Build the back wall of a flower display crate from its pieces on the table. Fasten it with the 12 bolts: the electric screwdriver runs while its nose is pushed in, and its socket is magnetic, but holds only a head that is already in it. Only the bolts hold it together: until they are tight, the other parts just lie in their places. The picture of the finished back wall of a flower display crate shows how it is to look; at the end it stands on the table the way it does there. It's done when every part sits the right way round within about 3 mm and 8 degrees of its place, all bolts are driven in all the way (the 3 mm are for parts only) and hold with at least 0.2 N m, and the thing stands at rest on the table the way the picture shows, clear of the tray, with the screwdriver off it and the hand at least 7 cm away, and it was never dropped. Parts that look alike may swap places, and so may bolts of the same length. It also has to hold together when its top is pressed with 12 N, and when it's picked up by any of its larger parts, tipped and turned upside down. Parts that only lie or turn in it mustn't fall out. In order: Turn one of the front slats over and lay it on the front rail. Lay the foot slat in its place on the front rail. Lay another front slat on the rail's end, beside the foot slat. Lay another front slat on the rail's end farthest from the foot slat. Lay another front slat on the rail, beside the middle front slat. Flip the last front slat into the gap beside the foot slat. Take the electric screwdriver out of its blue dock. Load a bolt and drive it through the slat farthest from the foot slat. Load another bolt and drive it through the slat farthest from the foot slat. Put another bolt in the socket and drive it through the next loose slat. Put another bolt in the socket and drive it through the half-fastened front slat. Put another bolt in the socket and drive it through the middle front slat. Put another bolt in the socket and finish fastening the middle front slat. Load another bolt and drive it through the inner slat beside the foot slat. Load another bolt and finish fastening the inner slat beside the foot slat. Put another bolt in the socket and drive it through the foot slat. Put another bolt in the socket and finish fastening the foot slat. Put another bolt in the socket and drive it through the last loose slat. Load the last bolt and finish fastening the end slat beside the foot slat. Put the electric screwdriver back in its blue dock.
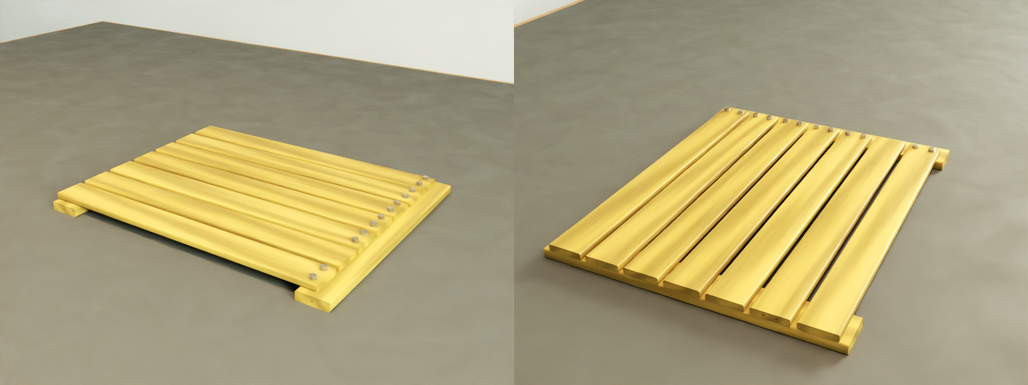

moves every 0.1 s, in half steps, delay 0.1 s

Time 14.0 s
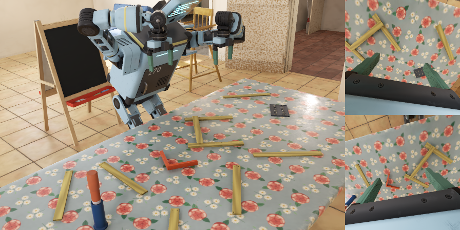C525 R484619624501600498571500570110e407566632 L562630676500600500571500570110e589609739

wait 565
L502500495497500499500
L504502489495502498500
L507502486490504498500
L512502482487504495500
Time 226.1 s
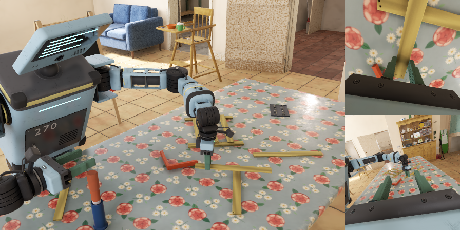C525 R439623443571502570570500429058e330638434 L531693534500600499492499400030e501626607

L542498575500448500500
L542498575500448500500
L542498575502448499500
L542496575500448500500e494492540
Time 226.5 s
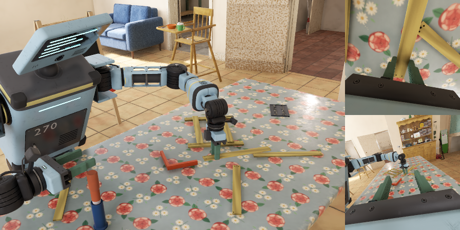C525 R439623443571502570570500429058e330638434 L541692551500600499531499405030e500626619

L541496574501448502500
L544496575500448500500
L542498575500448500500
L542496575500448500500
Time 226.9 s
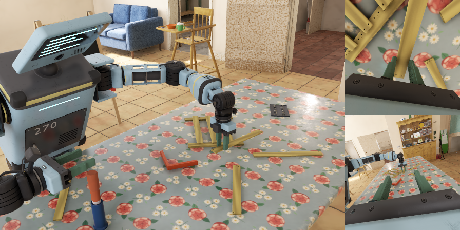C525 R439623443571502570570500429058e330637434 L549692566500600500562500422030e499625624

L542498575500448500500
L543498577500448500500
L543498577501448502500
L542498575501448502500
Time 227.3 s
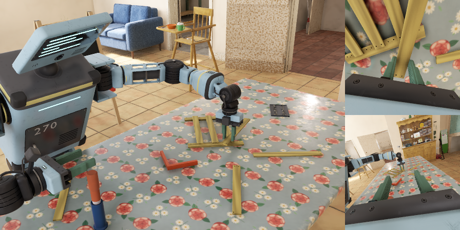C525 R439623443571502570570500429058e330637434 L559691585500600499590500456030e497626631

L540498572502450499500
L536500567502454499500
L530508554500462500500
L524514540500474500500
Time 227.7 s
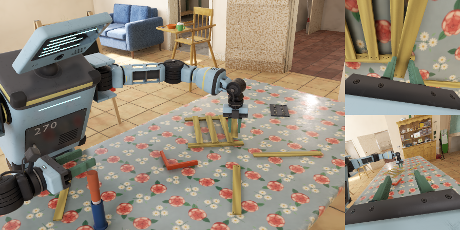C525 R439623443571502570570500429058e330637434 L568691600499600499600501492030e497626630

L514520522502486499500
L507522510502494499500
L502520504
L500514500
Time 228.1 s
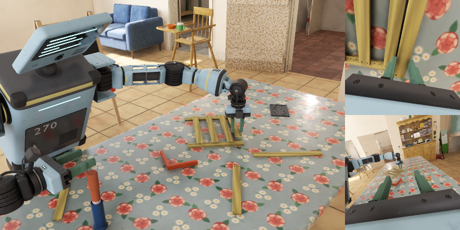C525 R439623443571502570570500429058e330637434 L570695605499600499600501501030e497628628

hold
hold
hold
hold
hold
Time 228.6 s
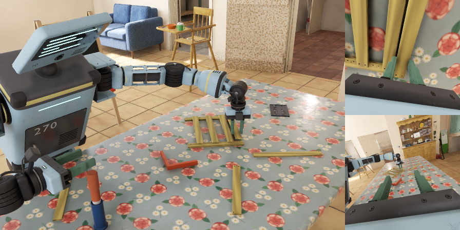C525 R439623443571502570570500429058e330637434 L570697605499600499600501501030e497629628

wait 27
L500504500
L500510500
L499512498
L499508498
L500504500
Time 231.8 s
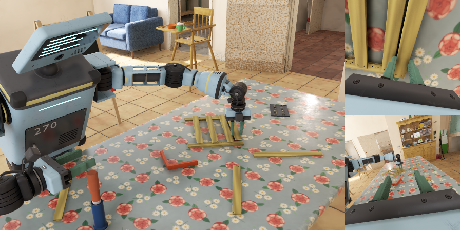C525 R439623443571502570570500429058e330637434 L570699605499600499600501501030e497630628

hold
hold
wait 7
L500502500
L500504500
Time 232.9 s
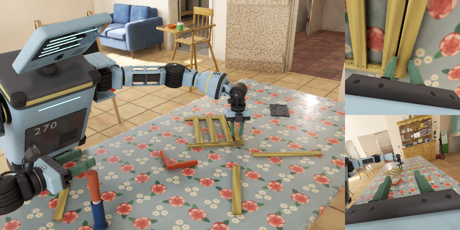C525 R439623443571502570570500429058e330637434 L570699605499600499600501501030e497630628

L500504500
L500504500
L500504500
L500504500
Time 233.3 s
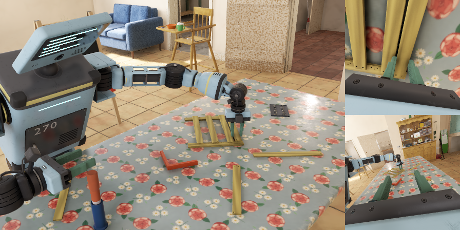C525 R439623443571502570570500429058e330637434 L570700605499600499600501501030e497630627

hold
hold
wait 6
L500500500498498501514
L500500500498498501507
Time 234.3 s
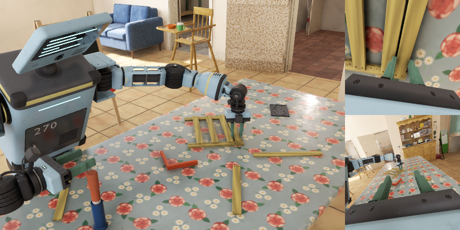C525 R439623443571502570570500429058e330637434 L570700605499600499600501502030e497630627

L500500500500500500500
hold
L500498500
L500494500
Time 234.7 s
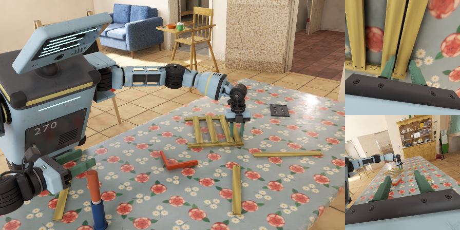C525 R439623443571502570570500429058e330637434 L570700605499600499600501502037e497630627

L500486500
L500476500
L500468500
L499464498
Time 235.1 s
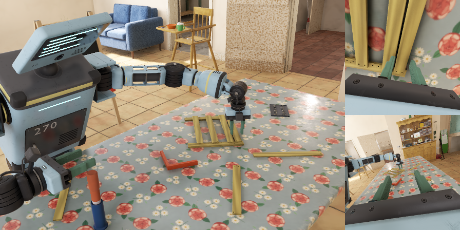C525 R439623443571502570570500429058e330637434 L570695605499600499600501502037e497628629

L499466498
L500474500
L501482502
hold
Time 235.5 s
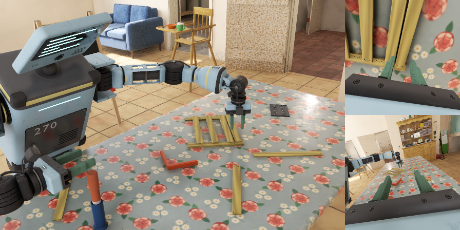C525 R439623443571502570570500429058e330637434 L570689605499600499600501502037e497626630

hold
hold
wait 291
L497500499500500500521
L489500494500506500500
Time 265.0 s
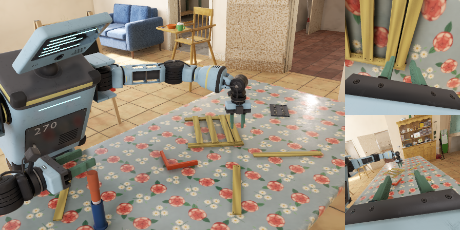C525 R439623443571502570570500429058e330637434 L570689605499600499600501502037e497626630

L476500486500514500500e492490526
L456500474500524500500
L436500463500534500500
L423500453500542500500
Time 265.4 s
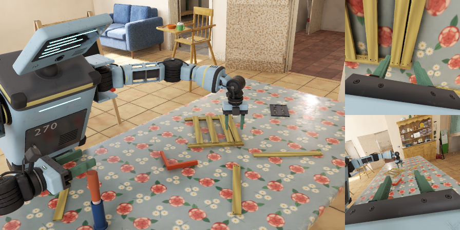C525 R439623443571502570570500429058e330638434 L563689600499600499599501488058e494624638

L413500446500548500500
L410502445500550500500
L409504448500550500500
L409502448500550500500
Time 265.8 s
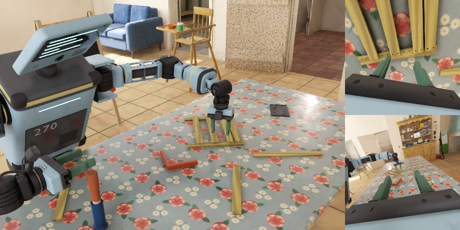C525 R439623443571502570570500429058e330638434 L544690589500600500589500454058e490624645

L409500446500550500500
L409500446500548500500
L409502446499548503500
L409502446499550503500e508496488
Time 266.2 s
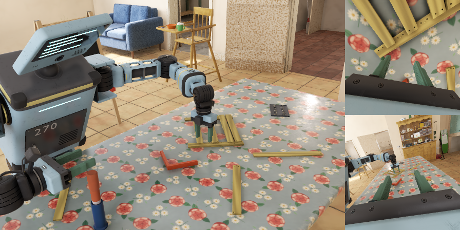C525 R439623443571502570570500429058e330638434 L524690577501600500566499425058e490625646

L409502446500550500500
L410502445500548500500
L410504445500548500500
L410502445500550500500
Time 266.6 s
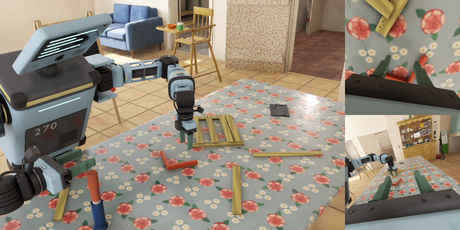C525 R439623443571502570570500429058e330638434 L504690565501600500534500406058e493625641

L410502445500550500500e523498448
L411502447500548500500
L410500445501548502500
L410502445501548502500
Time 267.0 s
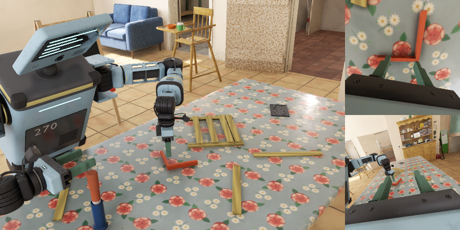C525 R439623443571502570570500429058e330638434 L484691554501600500497500400058e498625627

L410504445500548500500e519504413
L411502447500550500500
L411502447500550500500
L410502445500548500500e503504394
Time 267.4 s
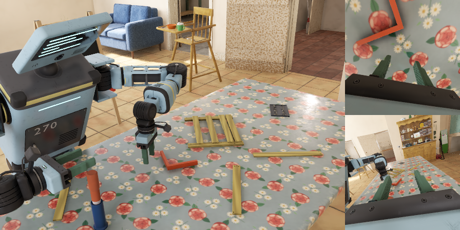C525 R439623443571502570570500429058e330637434 L465691542501600500461501408058e501627607

L410502445498548501500
L410502445500548500500
L411502447501548502500e478504385
L411500447501550502500
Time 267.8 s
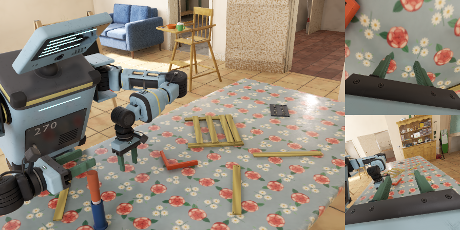C525 R439623443571502570570500429058e330638434 L444692530501600500430501428058e498628582

L411498447500550500500
L410498445498548501500
L411502447498548501500
L417504451500544500500e442500414
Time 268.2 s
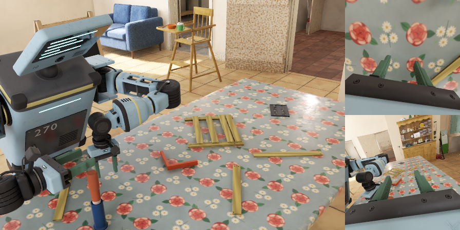C525 R439623443571502570570500429058e330638434 L425692519501600500409501459058e487629559

L426504456500540500500
L443502466500530500500
L463502479498520501500
L483500490498510501500
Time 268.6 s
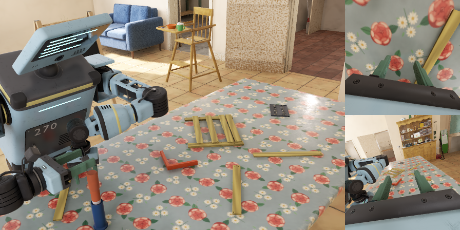C525 R439623443571502570570500429058e330638434 L410692510501600500401501484058e477629546

L494500496
hold
hold
hold
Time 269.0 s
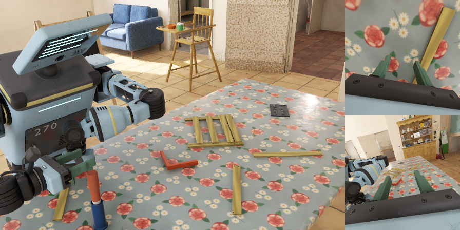C525 R439623443571502570570500429058e330638434 L409692510501600499401501487058e477629546

hold
B498500500
B489500500
B473501500
L497498503500500500500 B458501501
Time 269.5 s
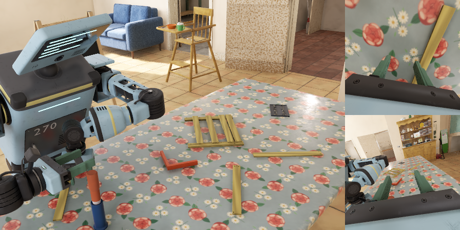C525 R438624445571502570570501429058e329638435 L407693511501600500401501487058e476629547

L494496507 B449501501
B447501501
B451501500
B461501500
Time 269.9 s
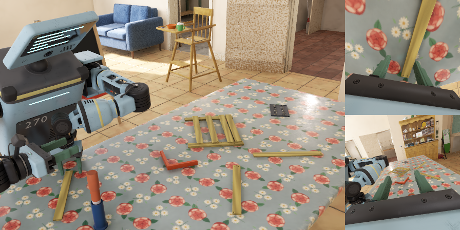C525 R420623464571502570571500429058e312638454 L390692530501600500401501487058e458629566

B475501500
hold
hold
L505502496
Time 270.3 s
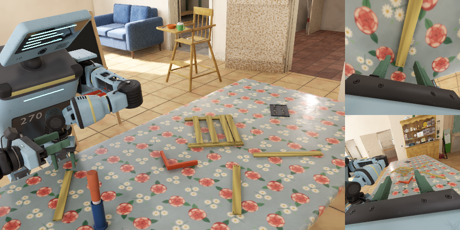C525 R416623469571502570570500429058e307638459 L385692535501600499401501487058e453629571

hold
hold
hold
hold
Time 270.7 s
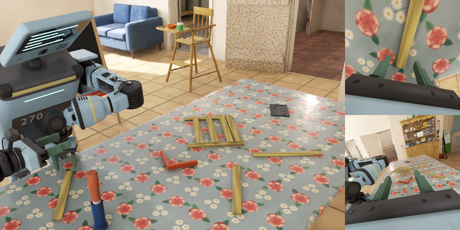C525 R416623468571502570570500429058e308638458 L386692534501600500401501487058e454629570

hold
hold
hold
hold
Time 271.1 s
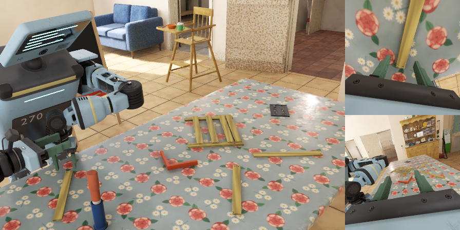C525 R416623468571502570570500429058e308638458 L386692534501600500401501487058e454629571

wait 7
L499506498
L497512499
L496520500
L495526498
